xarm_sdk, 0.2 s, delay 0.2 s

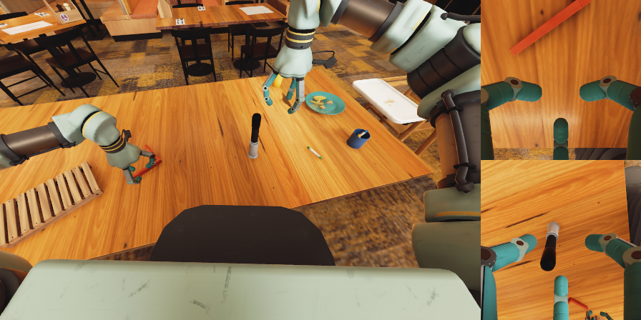R 533 -120 310, 0 0 -100, -83 57 0, 63, tips 0 -40 147, 34 20 147, -34 20 147. L 404 381 90, 0 0 -100, 70 -71 0, 46, tips 0 31 132, 27 -16 132, -27 -16 132. Base. Camera 99 3 603, 58 1 -81, 2 -100 0
right.set_servo_cartesian([532.7, -119.8, 310.3, 179.8, -0.3, -124.4])
right.set_gripper_position(378)
right.move_thumb(0.0, -39.8, 146.8)
right.move_index(34.4, 20.1, 146.6)
right.move_middle(-33.9, 19.8, 146.6)
left.set_servo_cartesian([404.0, 380.5, 89.6, 180.0, 0.2, 44.8])
left.set_gripper_position(276)
left.move_thumb(0.0, 30.9, 132.4)
left.move_index(26.7, -15.7, 132.3)
left.move_middle(-27.1, -15.7, 132.5)
base.move(0.0, 0.0, 0.0)

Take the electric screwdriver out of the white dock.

right.set_servo_cartesian([568.6, -46.8, 277.2, 180.0, 0.2, -120.2])
right.set_gripper_position(382)
right.move_thumb(0.0, -40.0, 146.9)
right.move_index(34.7, 20.4, 146.7)
right.move_middle(-34.4, 20.2, 146.5)
left.set_servo_cartesian([404.0, 380.6, 89.5, 180.0, 0.2, 44.8])
left.move_thumb(0.0, 30.6, 132.2)
left.move_index(26.8, -15.8, 132.3)
left.move_middle(-27.1, -15.8, 132.4)
base.move(0.0, 0.1, 0.0)
